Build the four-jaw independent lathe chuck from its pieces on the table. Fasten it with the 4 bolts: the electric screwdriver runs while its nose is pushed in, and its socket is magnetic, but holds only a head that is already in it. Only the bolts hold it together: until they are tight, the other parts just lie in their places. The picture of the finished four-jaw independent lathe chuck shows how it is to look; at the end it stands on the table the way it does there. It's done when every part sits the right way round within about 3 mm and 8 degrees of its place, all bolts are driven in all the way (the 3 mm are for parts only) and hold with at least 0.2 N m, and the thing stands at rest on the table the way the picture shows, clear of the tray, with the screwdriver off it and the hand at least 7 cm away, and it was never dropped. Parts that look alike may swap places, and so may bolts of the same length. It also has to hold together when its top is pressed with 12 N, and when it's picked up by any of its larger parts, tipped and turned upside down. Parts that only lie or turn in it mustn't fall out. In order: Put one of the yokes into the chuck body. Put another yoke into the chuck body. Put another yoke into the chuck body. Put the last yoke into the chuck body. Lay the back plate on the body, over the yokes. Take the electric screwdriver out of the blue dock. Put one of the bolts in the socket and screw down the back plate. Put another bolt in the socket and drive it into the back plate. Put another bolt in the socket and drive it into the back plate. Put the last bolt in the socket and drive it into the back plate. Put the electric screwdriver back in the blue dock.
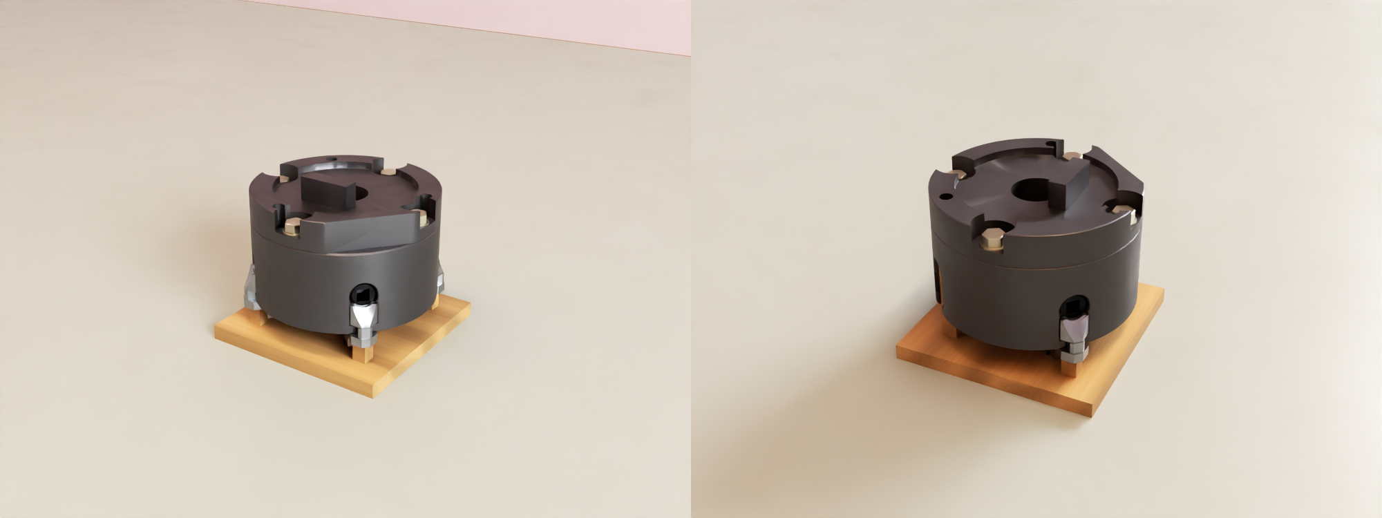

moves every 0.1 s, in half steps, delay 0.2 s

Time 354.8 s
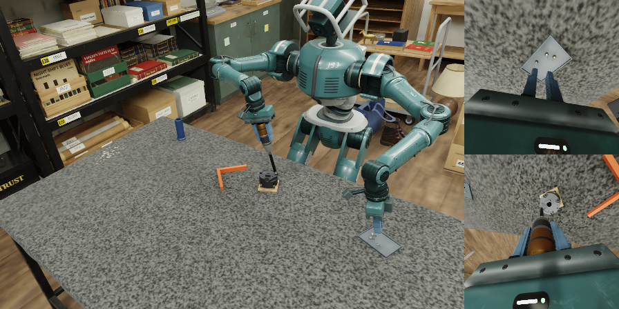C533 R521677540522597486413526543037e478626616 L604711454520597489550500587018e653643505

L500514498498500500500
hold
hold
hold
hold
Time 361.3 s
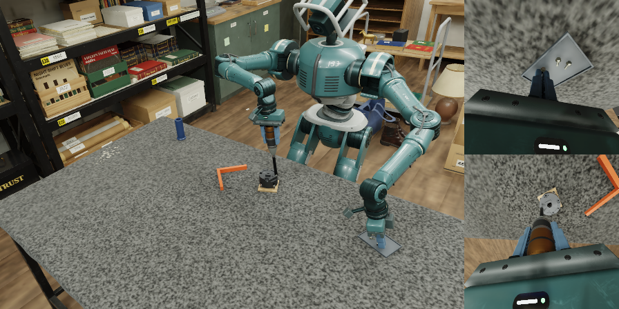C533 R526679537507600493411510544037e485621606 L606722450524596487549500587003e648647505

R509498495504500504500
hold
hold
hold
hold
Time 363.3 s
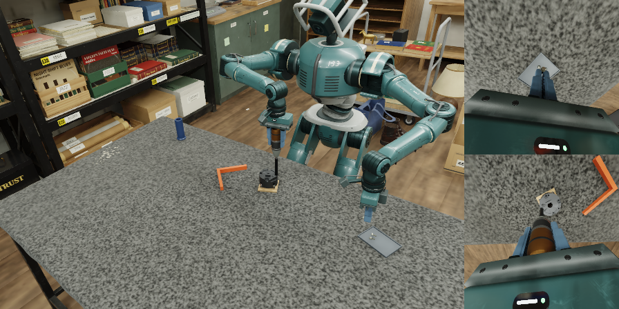C533 R530680535499600497410500545037e491620600 L595703464500600498549502587003e657641506

L429476585520500536500
L426484587518500536500
R500508500 L424488588518500536500e510508505
R500508498 L426488593520500536500
L426486593520500536500
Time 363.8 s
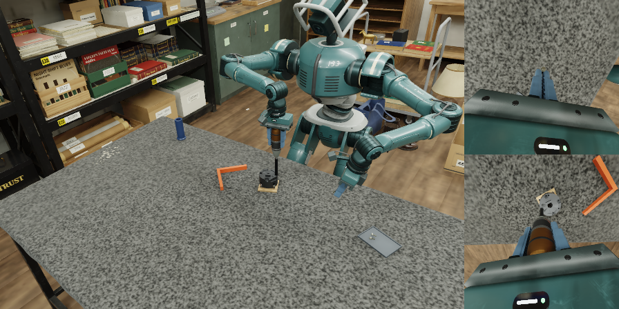C533 R530681535499600498410500545037e491620600 L578696484470594513548503588003e664642508

R500508500 L428488589520498536500
R500508500 L428494587520498538500
L429498585520500538500
L431506581520500538500
L440516570518500536500e483544504
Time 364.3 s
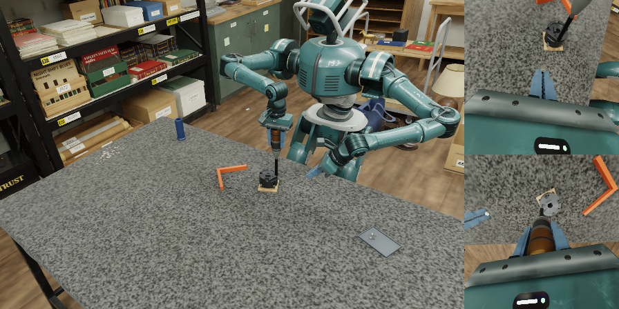C533 R530681535499600498410500545037e491620600 L557694511437572530546503589003e664648510

R500508500 L456524554513500528500
L475526531
L488522515
L498512504500500500500
L500504500
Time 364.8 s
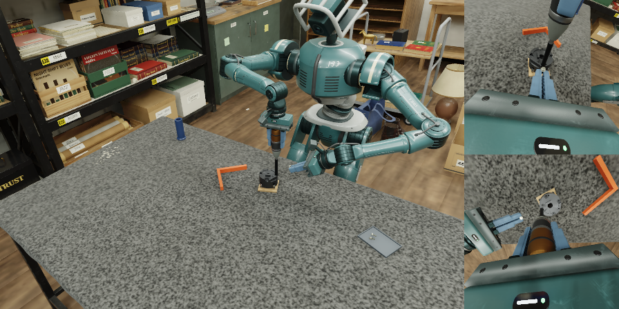C533 R530681535499600498410500544037e491621600 L545699525423552537546504589003e660658511

R500508498
hold
hold
R500508500
hold
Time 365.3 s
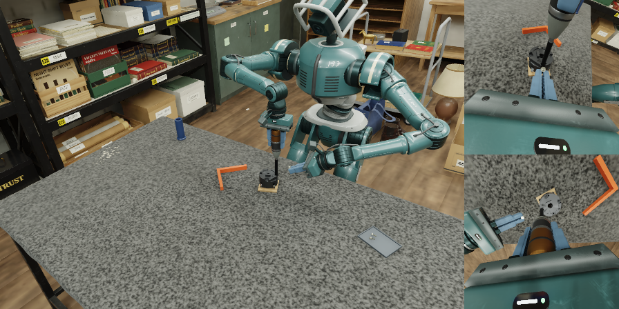C533 R530681535499600498410500544037e491621600 L545700526423552537546504589003e659659511

hold
hold
hold
hold
hold
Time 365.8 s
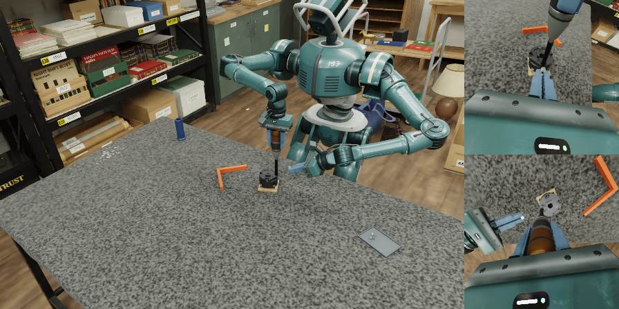C533 R530682535499600498410500544037e491621600 L545700526423552537546504589003e659659511

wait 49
R500502500
R500494500
R500486500
R500476500
R502456498498500498500
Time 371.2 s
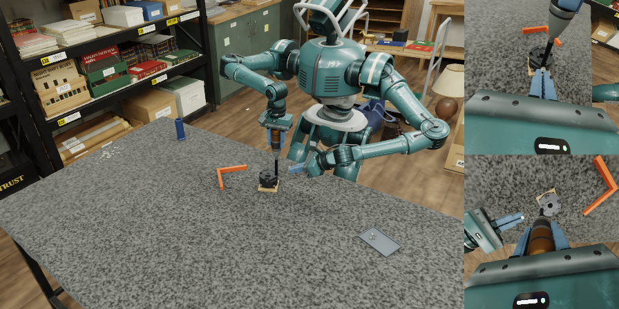C533 R530681535499600498410500544037e491620600 L545700526423552537546504589003e659659511

R502438498497500494500
R502428496494500485500
R509428495487500472500
R513448495483500468500
R515484496488500477500
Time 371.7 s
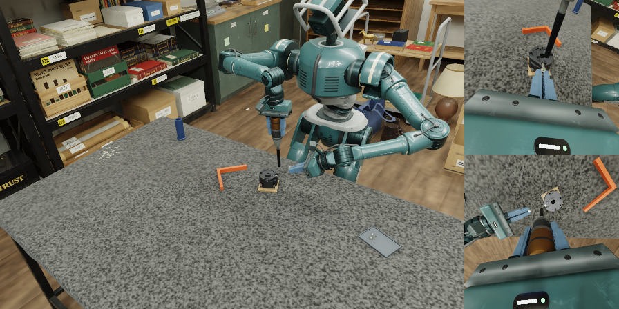C533 R531667534508599494411510544037e490616602 L545700526423552537546504589003e659659511

R513508495495500489500
hold
hold
hold
hold
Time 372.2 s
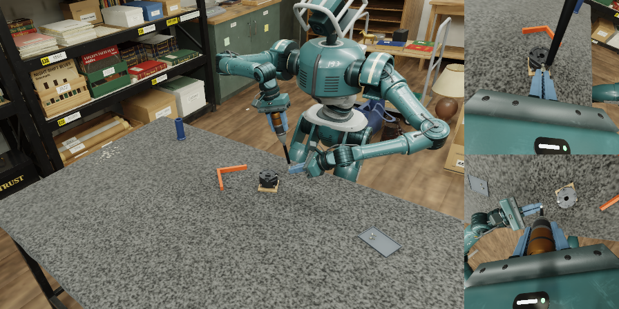C533 R534663533522597486414526543037e486619606 L545700526423552537546504589003e659659511

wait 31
L500498502
L502494504502500500500
L503490506
L501488506
L499488506500500502500
L500490504
L500494502
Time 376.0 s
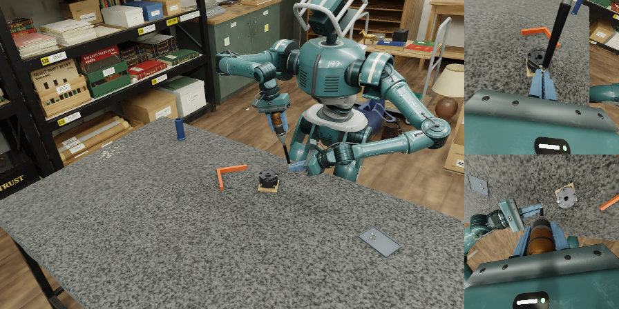C533 R534664533522597486414526543037e486619606 L545698527423551538546503589003e660658511

L500496504
L497498506
L496498500500500498500
L496498496499500494500
L500498498495500489500
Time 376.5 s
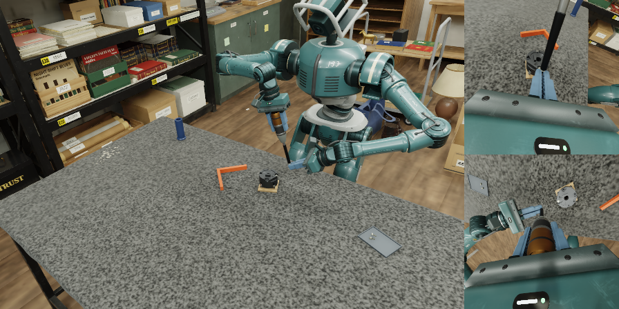C533 R534663533522597487414526543037e486619606 L545697528422551538545503589003e660658510

L504498500492500483500
L504496500490500481500
R500498500498492500500 L504498498490500483500
R500500500492466503500 L504498498493500487500
R500500500485440506500 L502500500497500494500
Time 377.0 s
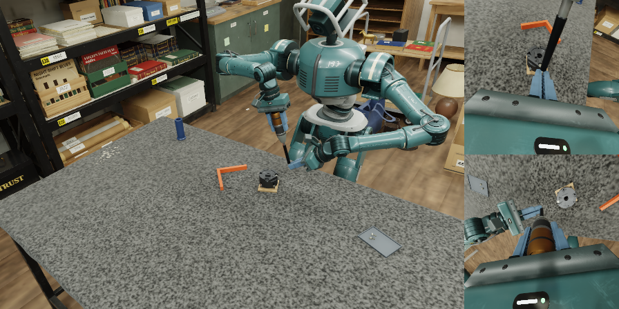C533 R534663533522597486413526543037e486619606 L545696527430562535546503589003e657653508

R500500500481420510500
R500498500479410512500 L500498500
R500498500477404512500
R500498502477410510500 L500498500
R500498502485440506500
